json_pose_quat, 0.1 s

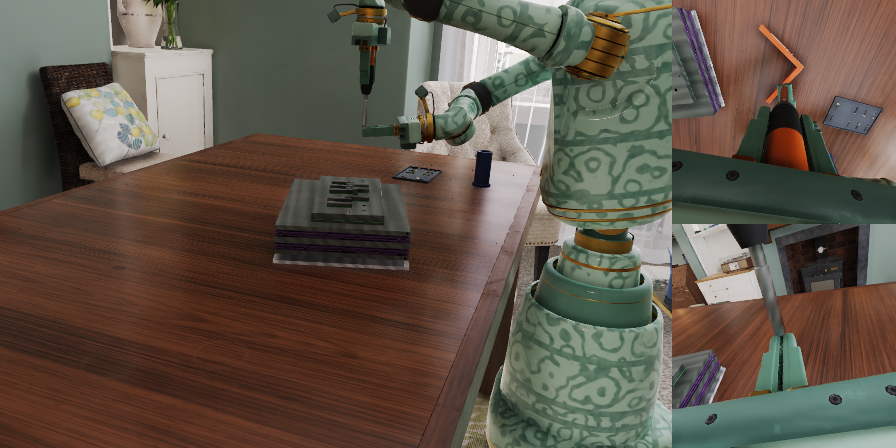R 555 116 144, 94 34 -11, 34 -94 0, 2. L 561 119 266, 0 0 -100, 0 -100 0, 30. Base. Camera 107 1500 391, 33 -89 -31, -93 -36 4
{"right": {"position": [0.555, 0.116, 0.144], "rotation": [0.116, -0.734, -0.126, -0.657], "gripper": 0.002}, "left": {"position": [0.561, 0.119, 0.266], "rotation": [0.002, -1.000, 0.000, 0.002], "gripper": 0.030}, "base": [0.000, 0.000, 0.000]}

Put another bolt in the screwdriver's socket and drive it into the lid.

{"right": {"gripper": 0.016}, "left": {"gripper": 0.000}}
